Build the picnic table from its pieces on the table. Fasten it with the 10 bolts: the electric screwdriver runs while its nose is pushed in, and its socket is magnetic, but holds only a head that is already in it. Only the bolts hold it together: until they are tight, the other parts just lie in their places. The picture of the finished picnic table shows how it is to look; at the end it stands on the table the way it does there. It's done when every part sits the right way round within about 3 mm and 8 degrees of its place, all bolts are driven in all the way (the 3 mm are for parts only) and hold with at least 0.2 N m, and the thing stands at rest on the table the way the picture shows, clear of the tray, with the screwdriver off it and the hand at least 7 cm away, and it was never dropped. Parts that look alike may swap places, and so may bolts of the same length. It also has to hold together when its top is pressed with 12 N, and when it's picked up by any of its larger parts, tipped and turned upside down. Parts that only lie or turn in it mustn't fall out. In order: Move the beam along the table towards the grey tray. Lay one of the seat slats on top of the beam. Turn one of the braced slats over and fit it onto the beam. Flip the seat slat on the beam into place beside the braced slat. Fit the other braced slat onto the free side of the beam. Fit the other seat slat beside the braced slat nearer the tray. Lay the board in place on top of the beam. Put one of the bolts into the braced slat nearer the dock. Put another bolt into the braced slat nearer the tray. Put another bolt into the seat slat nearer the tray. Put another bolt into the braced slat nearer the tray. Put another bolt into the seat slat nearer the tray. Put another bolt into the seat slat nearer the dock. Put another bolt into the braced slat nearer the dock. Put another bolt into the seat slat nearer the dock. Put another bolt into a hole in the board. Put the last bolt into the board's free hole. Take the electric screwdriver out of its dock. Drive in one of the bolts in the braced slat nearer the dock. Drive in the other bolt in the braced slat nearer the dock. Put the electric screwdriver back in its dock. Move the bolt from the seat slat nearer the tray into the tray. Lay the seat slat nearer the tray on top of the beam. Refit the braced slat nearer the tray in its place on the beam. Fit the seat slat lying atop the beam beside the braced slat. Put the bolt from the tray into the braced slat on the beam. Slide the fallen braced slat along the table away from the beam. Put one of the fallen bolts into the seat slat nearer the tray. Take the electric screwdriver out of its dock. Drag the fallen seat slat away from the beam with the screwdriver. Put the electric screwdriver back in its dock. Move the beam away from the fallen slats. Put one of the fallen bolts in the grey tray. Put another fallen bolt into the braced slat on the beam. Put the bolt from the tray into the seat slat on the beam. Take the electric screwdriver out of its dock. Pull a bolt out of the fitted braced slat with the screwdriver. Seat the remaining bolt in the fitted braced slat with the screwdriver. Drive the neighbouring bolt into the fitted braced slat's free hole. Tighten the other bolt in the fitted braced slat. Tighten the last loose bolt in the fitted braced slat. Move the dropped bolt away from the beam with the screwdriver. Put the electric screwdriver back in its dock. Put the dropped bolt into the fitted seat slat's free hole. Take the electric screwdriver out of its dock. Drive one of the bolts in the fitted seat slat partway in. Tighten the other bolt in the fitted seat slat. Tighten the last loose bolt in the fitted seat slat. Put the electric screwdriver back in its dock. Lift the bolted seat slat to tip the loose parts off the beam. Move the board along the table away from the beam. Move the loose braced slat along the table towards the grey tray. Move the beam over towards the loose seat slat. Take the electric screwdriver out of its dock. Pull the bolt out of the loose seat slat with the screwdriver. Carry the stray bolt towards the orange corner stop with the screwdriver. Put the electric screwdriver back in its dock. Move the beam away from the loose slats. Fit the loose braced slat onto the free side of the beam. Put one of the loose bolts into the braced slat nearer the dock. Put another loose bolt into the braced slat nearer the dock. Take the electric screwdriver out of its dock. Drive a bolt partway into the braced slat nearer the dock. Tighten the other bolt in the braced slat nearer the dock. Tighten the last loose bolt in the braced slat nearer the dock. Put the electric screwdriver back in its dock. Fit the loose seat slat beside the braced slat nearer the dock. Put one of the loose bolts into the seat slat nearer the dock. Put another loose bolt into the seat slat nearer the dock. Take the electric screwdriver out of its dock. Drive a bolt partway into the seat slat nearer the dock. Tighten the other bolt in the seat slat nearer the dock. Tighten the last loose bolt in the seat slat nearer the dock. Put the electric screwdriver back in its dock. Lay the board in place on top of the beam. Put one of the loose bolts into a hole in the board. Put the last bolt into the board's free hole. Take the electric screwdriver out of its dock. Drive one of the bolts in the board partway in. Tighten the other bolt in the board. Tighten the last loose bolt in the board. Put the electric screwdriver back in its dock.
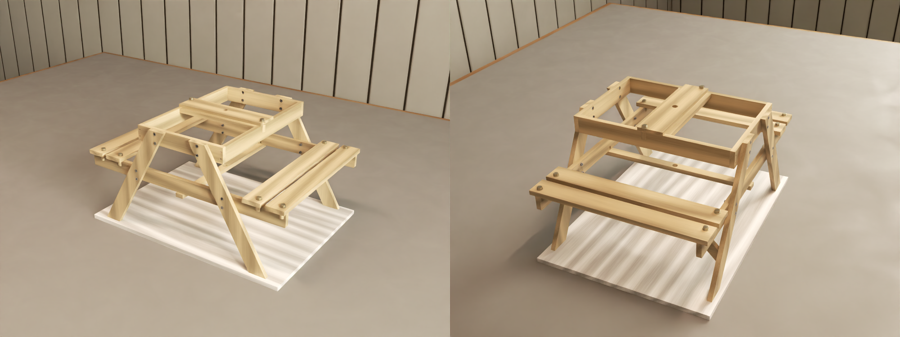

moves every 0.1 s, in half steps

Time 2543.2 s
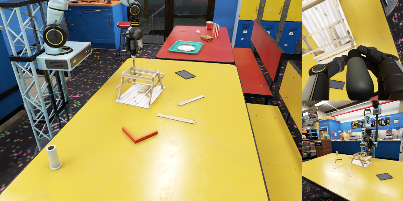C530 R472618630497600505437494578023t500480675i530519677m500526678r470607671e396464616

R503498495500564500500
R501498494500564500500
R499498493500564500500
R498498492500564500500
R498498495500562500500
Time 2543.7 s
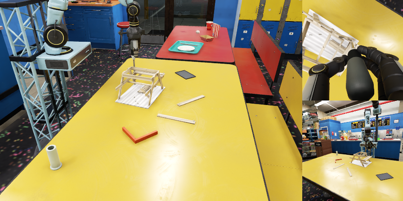C530 R472618628500600506487494599023t500480675i530519677m500526678r470607671e395463617

R497498494500562500500e491500513
R495498493500562500500
R494500494500562500500
R495500493500562500500
R496500495500562500500
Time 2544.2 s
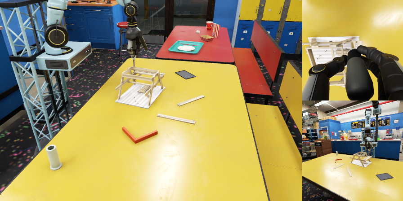C530 R471618626503600505550494586023t500480675i530519677m500526678r470607671e392462620

R495500497500562500500
R493500496500564500500
R492500498500564500500
R493500501500562500500
R496500500500562500500
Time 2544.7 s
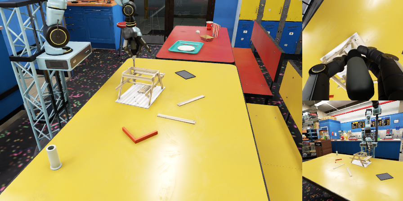C530 R469618626506600502590494543023t500480675i530519677m500526678r470607671e389462622

R494500499500562500500e496502520
R493500501500562500500
R492500502500562500500
R493500501500564500500
R494500503500564500500
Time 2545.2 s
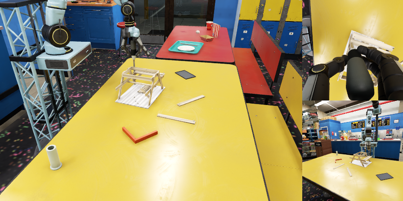C530 R467618626506600498599494484023t500480675i530519677m500526678r470607671e387462626

R495500504500562500500
R495500504500562500500
R495500504500562500500
R495500504500562500500
R497500505500562500500e500508530
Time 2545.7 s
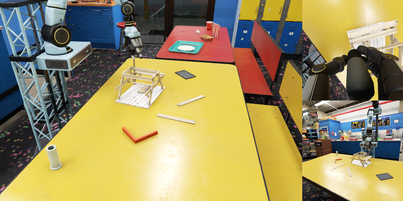C530 R466618627504600495573494432023t500480675i530519677m500526678r470607671e387463631

R497500505500564500500
R499500506500564500500
R499498506500562500500
R501498507500562500500
R501498507500562500500
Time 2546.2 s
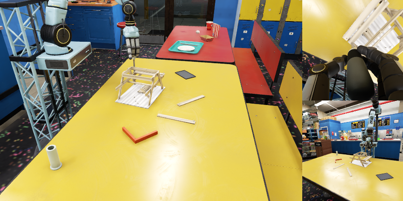C530 R466618629501600494527494404023t500480675i530519677m500526678r470607671e386464639

R502500505500562500500
R502500505500562500500
R503498506500562500500e502514539
R503498506500562500500
R504498505500562500500
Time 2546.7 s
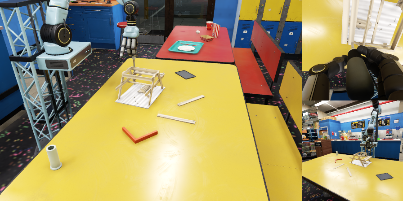C530 R467618631497600495468494405023t500480675i530519677m500526678r470607671e387468649

R505498503500562500500
R505500503500562500500
R505500503500562500500
R506500501500562500500
R506500501500562500500
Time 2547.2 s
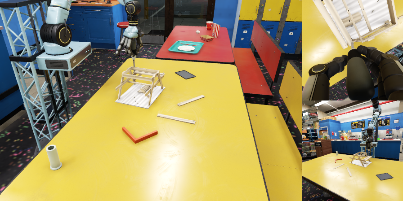C530 R468618631495600498417494445023t500480675i530519677m500526678r470607671e389472658

R506500501500562500500
R504500500500542500500
hold
hold
hold
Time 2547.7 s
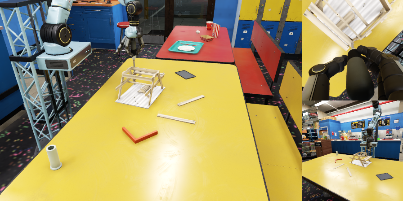C530 R469618631494600499406494467023t500480675i530519677m500526678r470607671e390475663

hold
hold
hold
hold
hold
hold
hold
hold
hold
hold
hold
hold
hold
hold
hold
hold
R498498499
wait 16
R500498500
hold
R499496502
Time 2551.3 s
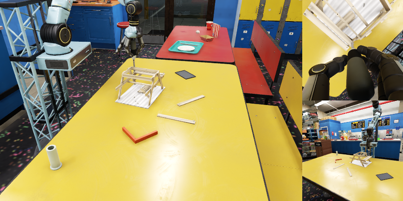C530 R469618631494600499406494466023t500480675i530519677m500526678r470607671e389474663

hold
hold
hold
hold
hold
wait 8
